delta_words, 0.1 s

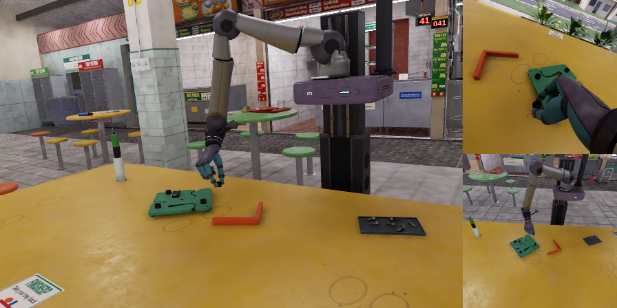R -78 368 1210, 27 93 -23, -65 0 -76, 8, tips 15 29 125, 16 60 126, 7 44 67, -10 41 60, -21 41 54. Base. Camera 421, -2 22 98, 100 8 0

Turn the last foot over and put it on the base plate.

R left 26 away 4 tipnear 5 cw 11 tipright 5 close 8t501508498i501493497m500500500r500500500l501499501 B500500500
